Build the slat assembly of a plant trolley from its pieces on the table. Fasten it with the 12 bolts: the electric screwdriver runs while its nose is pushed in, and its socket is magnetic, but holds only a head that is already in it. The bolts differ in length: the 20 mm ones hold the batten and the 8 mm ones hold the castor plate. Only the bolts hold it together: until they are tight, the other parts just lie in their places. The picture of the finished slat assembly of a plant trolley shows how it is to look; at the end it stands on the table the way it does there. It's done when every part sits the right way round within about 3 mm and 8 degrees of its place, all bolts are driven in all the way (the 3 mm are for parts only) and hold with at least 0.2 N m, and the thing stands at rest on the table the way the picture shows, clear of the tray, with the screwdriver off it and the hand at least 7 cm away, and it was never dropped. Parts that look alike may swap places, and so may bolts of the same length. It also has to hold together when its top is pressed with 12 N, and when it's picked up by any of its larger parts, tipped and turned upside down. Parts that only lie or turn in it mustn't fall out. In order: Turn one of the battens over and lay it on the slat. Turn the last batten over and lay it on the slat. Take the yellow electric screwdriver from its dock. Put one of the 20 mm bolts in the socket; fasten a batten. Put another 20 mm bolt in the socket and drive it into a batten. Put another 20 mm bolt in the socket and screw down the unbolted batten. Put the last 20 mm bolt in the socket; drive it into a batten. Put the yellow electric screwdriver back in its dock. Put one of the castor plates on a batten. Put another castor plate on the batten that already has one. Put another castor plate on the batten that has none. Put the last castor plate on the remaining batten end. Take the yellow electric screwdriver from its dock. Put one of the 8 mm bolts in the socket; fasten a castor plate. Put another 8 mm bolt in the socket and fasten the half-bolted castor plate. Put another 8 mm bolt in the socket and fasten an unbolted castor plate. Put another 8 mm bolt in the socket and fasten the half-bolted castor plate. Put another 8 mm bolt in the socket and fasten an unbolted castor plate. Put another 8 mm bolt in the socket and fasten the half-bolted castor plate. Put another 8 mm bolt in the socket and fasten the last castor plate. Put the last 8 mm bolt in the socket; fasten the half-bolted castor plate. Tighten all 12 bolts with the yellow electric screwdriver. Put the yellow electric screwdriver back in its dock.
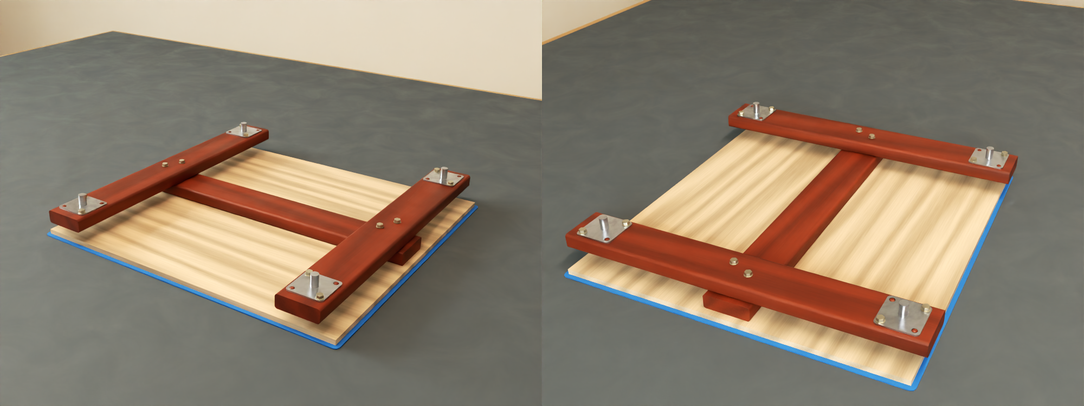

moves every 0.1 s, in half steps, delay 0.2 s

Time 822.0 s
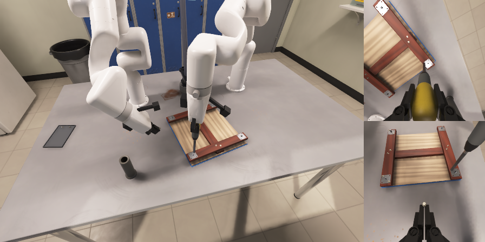C545 R470633371556581518530500405002e432524448 L512613356499600499473499404034e564544450

hold
hold
hold
hold
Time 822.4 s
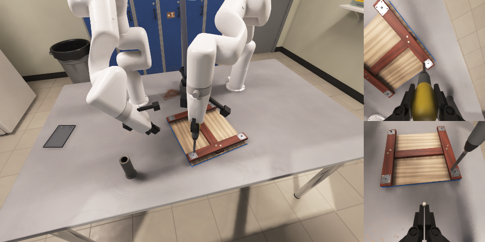C545 R470633371556581518530500405002e432524448 L512613356499600499473499404034e564544450

hold
hold
hold
hold
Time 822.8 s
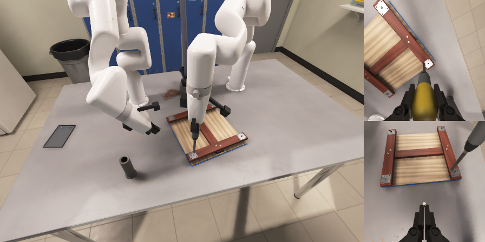C545 R470633371556581518530500405002e432524448 L512613356499600499473499404034e564544450

hold
hold
hold
hold
